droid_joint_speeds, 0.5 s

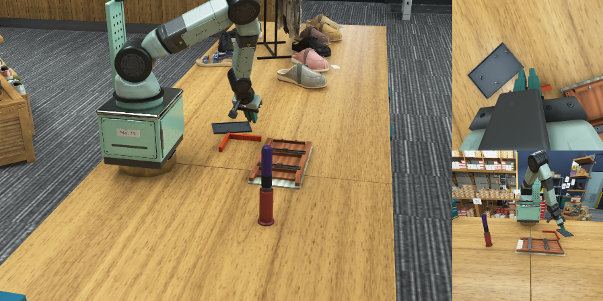R joints -11 58 32 126 2 -20 -56, 302 317 71, 11 53 -84, 98 -20 0, 9. Camera 688 -1697 901, -21 88 -43, 97 23 -1

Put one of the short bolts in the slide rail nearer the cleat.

[-0.61, 0.38, 0.23, 0.05, 0.93, -1.54, 0.62, 0.90]
